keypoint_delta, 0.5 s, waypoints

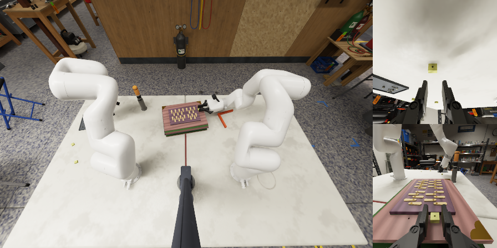R 111 700 577, -98 7 -19, -19 0 98, 25. L -568 738 519, -18 89 -41, 91 0 -41, 27. Camera 794, 0 85 53, 100 0 0

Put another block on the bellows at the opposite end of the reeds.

R519441496504510477499534525 L493492489526523560526523560
